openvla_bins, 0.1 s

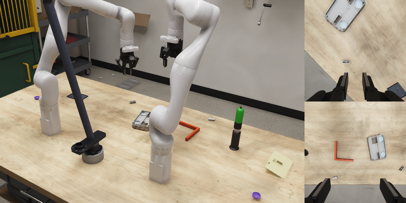R 105 -173 1588, -3 89 45, -85 -26 46, 85. L -141 -175 1830, -2 87 49, -93 16 -32, 27. Camera 917, 2 -89 -45

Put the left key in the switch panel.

128 128 128 128 128 128 255 129 133 134 130 113 118 80
